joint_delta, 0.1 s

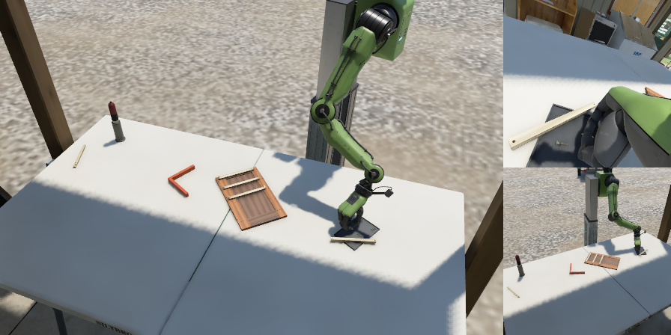R joints -16 39 80 -76 126, 264 -555 19, 14 -11 -98, -43 -90 4, 0, tips 18 38 106, 19 51 108, 7 43 69, -10 41 61. Torso joints 820. Base. Camera 594 -1592 1197, -46 61 -65, 80 59 -1

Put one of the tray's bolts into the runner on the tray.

R492509524482494500t500502499i500499498m500500500r500499501 B500500500
